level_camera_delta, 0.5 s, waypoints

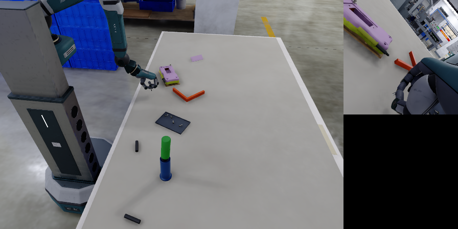R -113 752 1067, 12 99 -6, 99 -12 9, 0, tips 18 38 106, 19 52 108, 6 44 68. Base. Camera 1551, 0 66 75, 100 0 0

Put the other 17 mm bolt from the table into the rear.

R499499499509511507500t500502499i501498498m500500500 B500500500
